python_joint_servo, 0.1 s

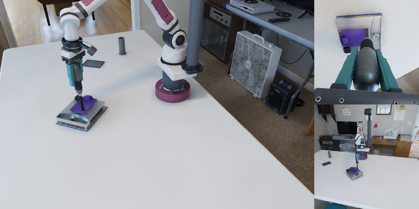R joints -10 27 90 -26 70 44, 439 51 202, 8 -9 -99, 77 64 0, 36. Camera 478 984 721, -30 -75 -59, -93 38 0
arm.servo_j([-0.174, 0.470, 1.575, -0.457, 1.216, 0.771])
arm.gripper.move(0.036)

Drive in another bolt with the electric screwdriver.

arm.servo_j([-0.172, 0.473, 1.582, -0.453, 1.204, 0.776])
arm.gripper.move(0.020)
